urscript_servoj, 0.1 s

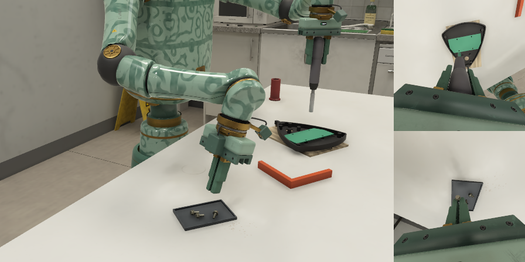R joints 36 47 -32 77 85 -124 166, 442 -474 55, -18 -23 -96, 92 -38 -8, 4. L joints 75 14 -62 85 120 -140 62, 508 61 244, 0 0 -100, -80 -60 0, 35. Torso joints 350. Base. Camera 777 -1150 455, -46 82 -34, 87 49 0
servoj([0.6258, 0.8207, -0.5576, 1.3523, 1.4895, -2.1660, 2.8906]) # right
rq_move(247) # right
servoj([1.3119, 0.2426, -1.0844, 1.4774, 2.1001, -2.4455, 1.0869]) # left
rq_move(175) # left
set_torso([0.350])
set_base([0.000, 0.000, 0.0000])

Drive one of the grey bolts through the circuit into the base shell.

servoj([0.6370, 0.7978, -0.5363, 1.3603, 1.6100, -2.1681, 2.6244]) # right
rq_move(254) # right
servoj([1.3144, 0.2434, -1.0851, 1.4787, 2.1033, -2.4463, 1.0890]) # left
rq_move(199) # left
set_base([0.000, 0.000, 0.0001])
